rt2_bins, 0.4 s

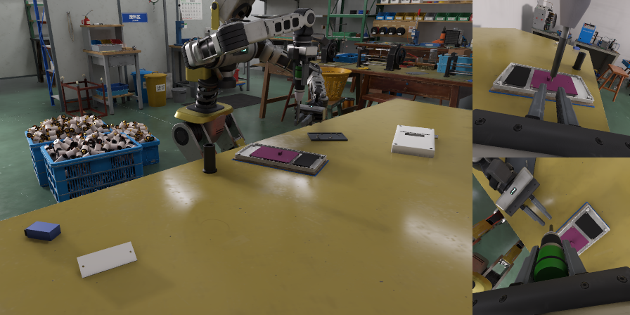R 421 -100 259, 0 0 -100, 87 -50 1, 37. L 419 -73 97, 0 -98 -17, -100 0 0, 18. Base. Camera 955 -1370 490, -50 79 -36, 85 53 0

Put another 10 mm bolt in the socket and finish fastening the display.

0 167 101 128 128 128 128 192 128 162 163 128 128 128 214 128 128 128
